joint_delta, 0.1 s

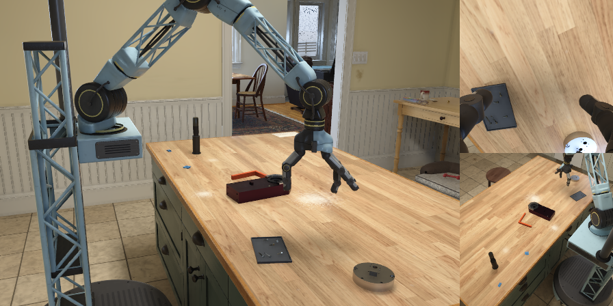R joints 34 42 -6 92 7 46 -16, 629 -451 923, 0 1 -100, 89 -46 0, 118, tips 0 -71 176, 30 124 157, 0 69 178, -30 124 157. Torso joints 506. Camera -14 -1526 1362, 32 91 -26, 94 -33 0

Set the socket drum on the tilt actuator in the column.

R525536492437510526507501t500500500i500501500m500501500r500500501
